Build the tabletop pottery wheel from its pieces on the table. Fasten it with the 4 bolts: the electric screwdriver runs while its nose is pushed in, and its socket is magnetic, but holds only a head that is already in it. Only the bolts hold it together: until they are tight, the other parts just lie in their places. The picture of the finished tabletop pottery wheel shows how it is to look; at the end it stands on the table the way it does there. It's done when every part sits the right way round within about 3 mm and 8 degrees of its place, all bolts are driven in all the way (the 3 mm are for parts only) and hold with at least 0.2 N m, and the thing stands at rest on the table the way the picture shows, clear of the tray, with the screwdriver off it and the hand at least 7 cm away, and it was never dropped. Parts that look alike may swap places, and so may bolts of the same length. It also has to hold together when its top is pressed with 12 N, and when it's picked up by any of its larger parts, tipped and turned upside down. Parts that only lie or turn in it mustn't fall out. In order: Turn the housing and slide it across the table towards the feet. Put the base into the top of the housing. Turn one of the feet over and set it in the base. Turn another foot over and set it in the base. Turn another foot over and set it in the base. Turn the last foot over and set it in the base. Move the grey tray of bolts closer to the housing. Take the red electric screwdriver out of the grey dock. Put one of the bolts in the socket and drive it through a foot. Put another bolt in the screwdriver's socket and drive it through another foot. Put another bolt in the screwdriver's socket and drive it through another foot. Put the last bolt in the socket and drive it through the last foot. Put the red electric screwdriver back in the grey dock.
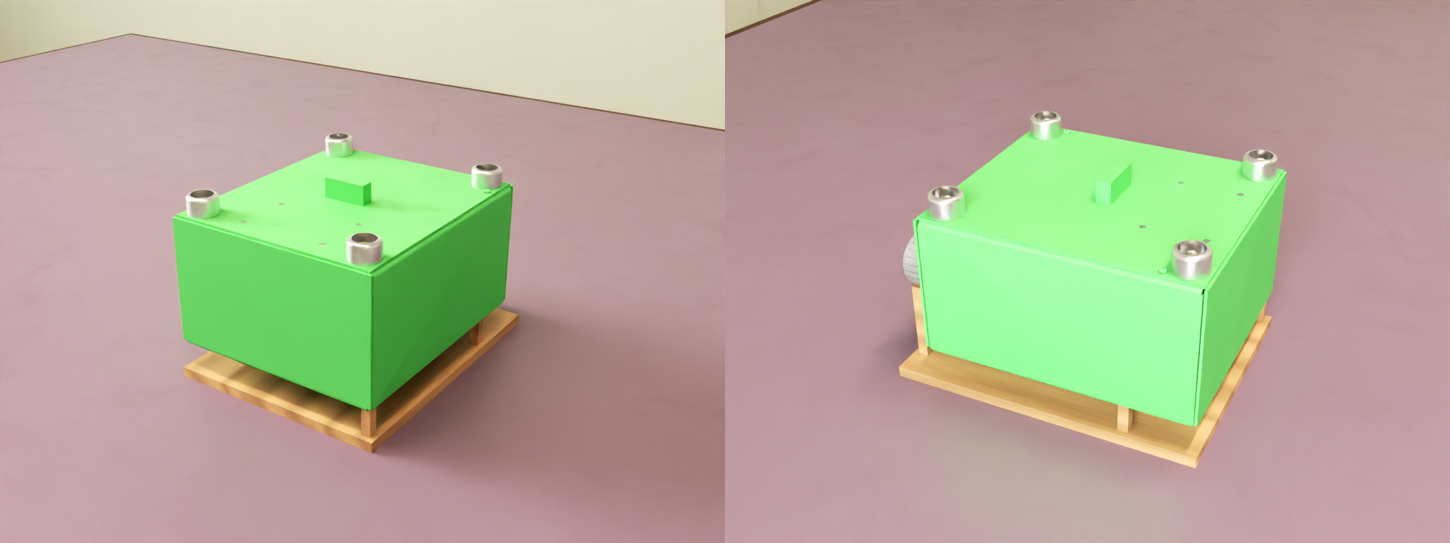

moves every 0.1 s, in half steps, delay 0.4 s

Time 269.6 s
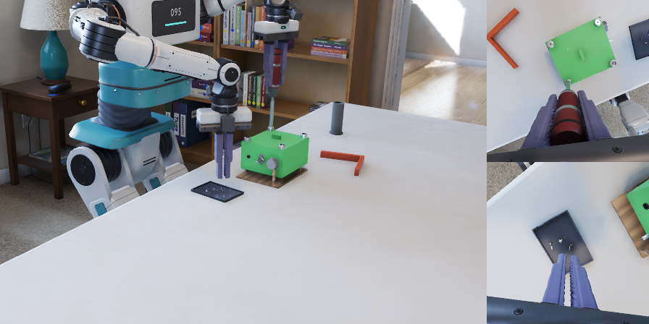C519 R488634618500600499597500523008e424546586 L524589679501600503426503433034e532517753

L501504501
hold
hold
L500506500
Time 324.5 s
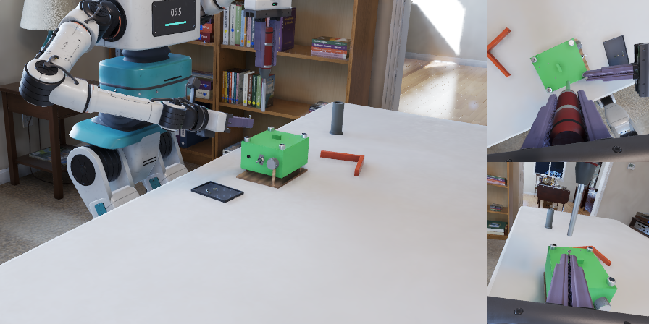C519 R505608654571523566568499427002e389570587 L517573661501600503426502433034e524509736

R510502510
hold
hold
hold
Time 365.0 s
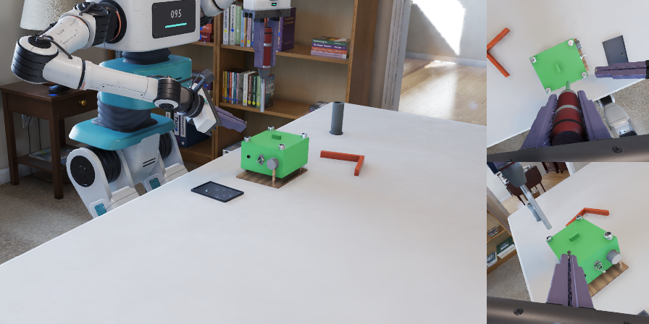C519 R501607648567541562543547422002e387560585 L516573661501600503426502433034e523510736

R523506527488494467500
R523508527492496480500
R523508525
R521508519 L500498500
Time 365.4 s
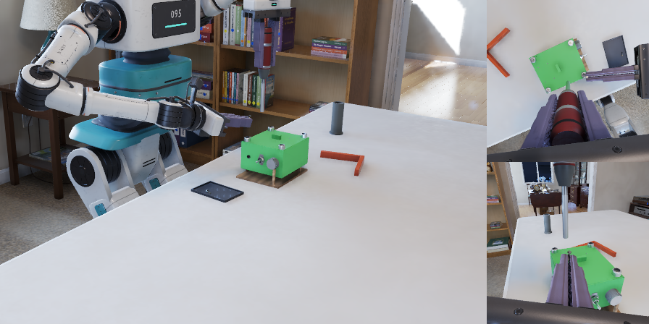C519 R504607654572523566564515425002e386573588 L516573661501600503426502433034e523510736

R514506512500500500500
R507502507
R503500506
hold
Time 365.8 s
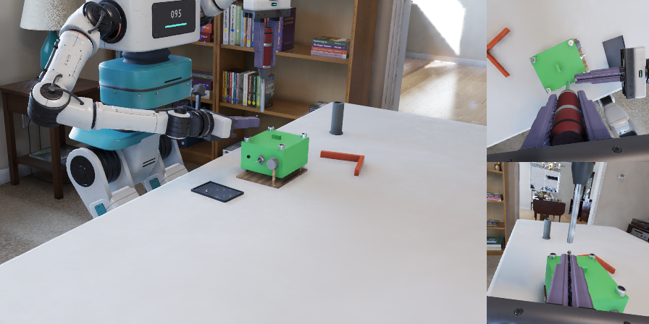C519 R510609660573517566567503426002e392584592 L516573661501600503426503433034e523510736

hold
hold
hold
hold
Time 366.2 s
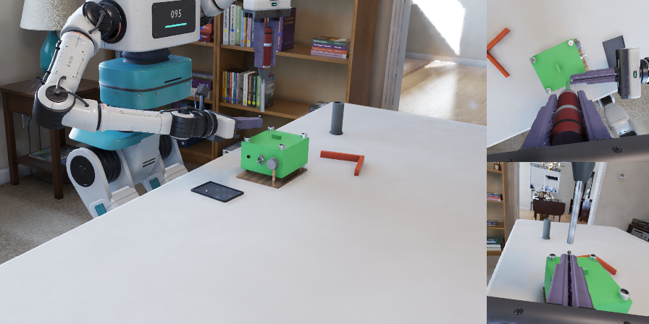C519 R511609661573517567567503426002e393585593 L516573661501600503426502433034e523510736

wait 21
L496500498
L493500496
L492502491
L492502491
L494500494
L497500497
L499502499
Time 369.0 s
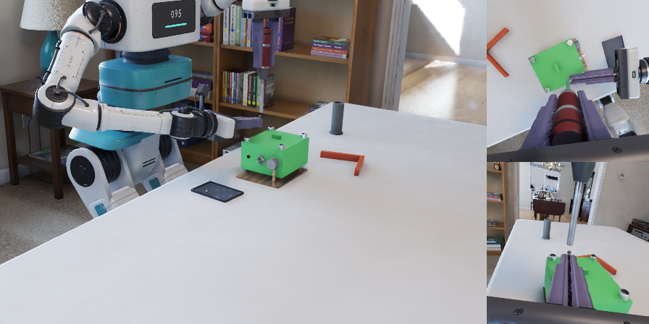C519 R511609661573517567567503426002e393585593 L515573660501600503426503433034e523510734

L501502499
L500502500
hold
L501500501
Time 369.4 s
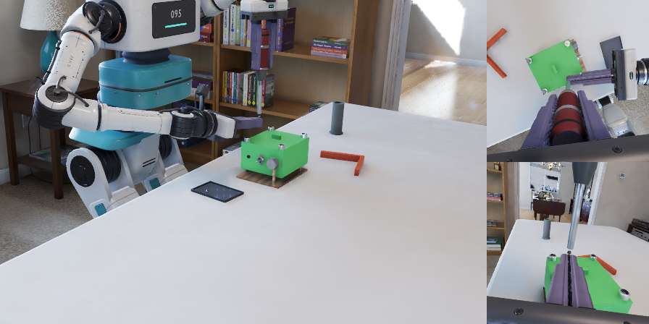C519 R511609661573517567567503426002e393585593 L514574659501600503426502433034e523510734

L501500501
L501502501
L500502500
hold
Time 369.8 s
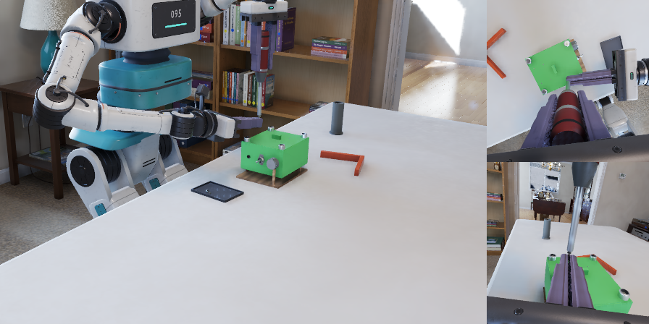C519 R511609661573517567567503426002e393585593 L514575659501600503426502433034e523511733

L497500500
L497502500
hold
L500500500
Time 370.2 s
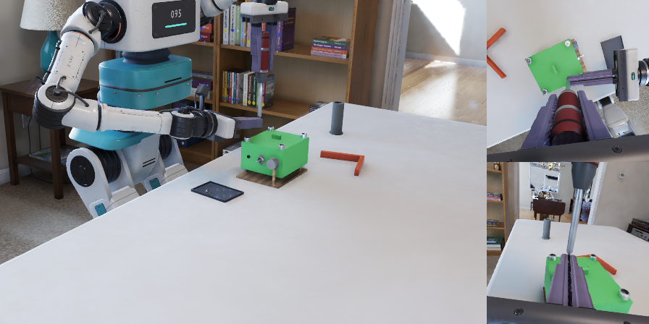C519 R511609661573517566567503426002e393585593 L515576659501600503426503433034e523511733

R500498500
L500502500
hold
L500502500
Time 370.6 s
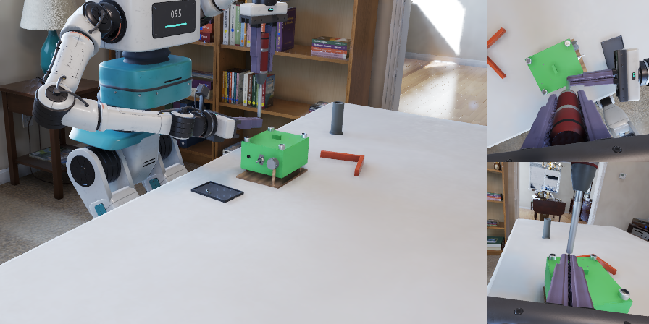C519 R511609661573517567567503426002e393585593 L514576659501600503426503433034e523511733

L500504500
hold
L499504499
L500506500
L500508500
L500508500
L499508501
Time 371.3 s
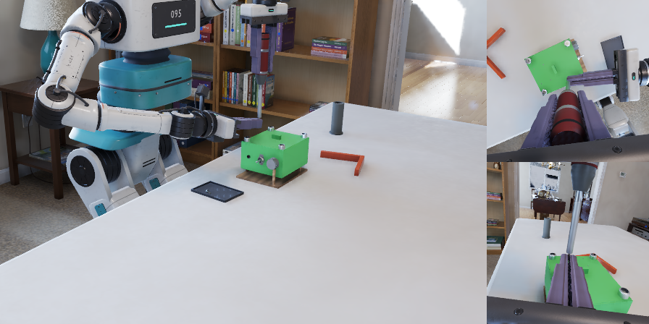C519 R511610661573517566567503426002e393585593 L514576659501600503426503433034e523511733

hold
hold
hold
L500502500
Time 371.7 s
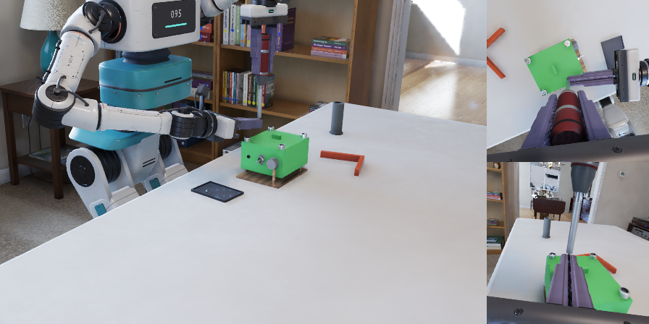C519 R511610661573517566567503426002e393585592 L515577659501600503426503433034e523512733

L500500500
L499498501
L499496501
hold
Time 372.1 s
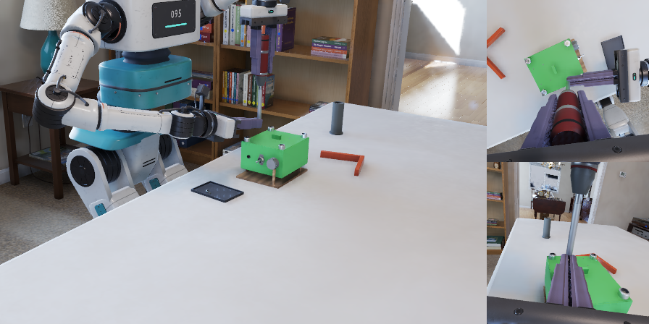C519 R511610661573517566567503426001e393584592 L514577659501600503426503433034e524512734

L501498501
hold
hold
hold
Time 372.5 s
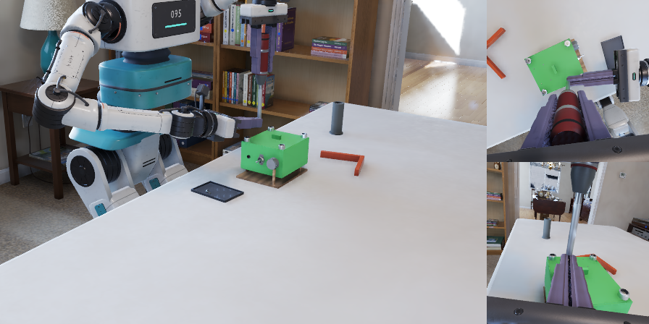C519 R511609661573517567567503426001e393585592 L514576659501600503426503433034e523511734

hold
hold
hold
hold
hold
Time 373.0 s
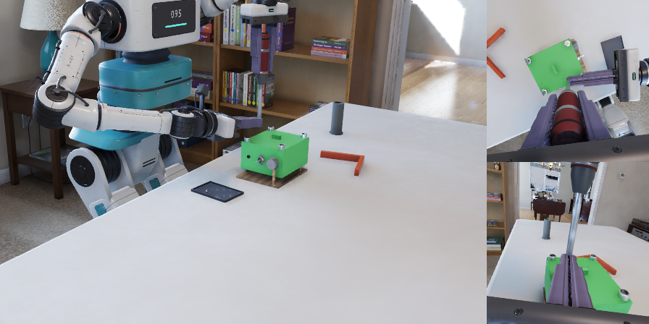C519 R511609661573517567567503426001e393585593 L515576659501600503426502433034e524511734

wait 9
R500500500500500500515
R500502500500500500513
hold
hold
hold
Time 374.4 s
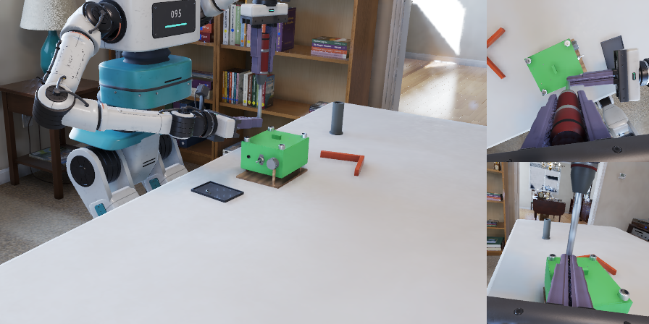C519 R511609661573517567567503426001e393585593 L515576659501600502426502433034e524511734

R494498497 L506500500
R490496493 L517502503
R481494485499500499500 L535506505
R472492477497498500500 L555510508
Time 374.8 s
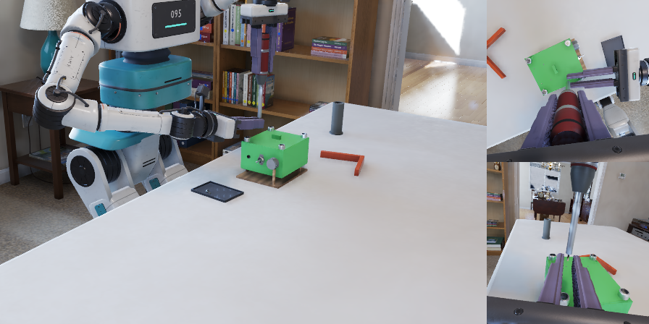C519 R511609661573517567567503426014e393585593 L515577659501600503426503433034e524511734

R470492468487498501500e474456484 L573514510
R468492464476496501500 L590514511
R470496462463492502500 L589514512
R470502460450486503500 L578512509
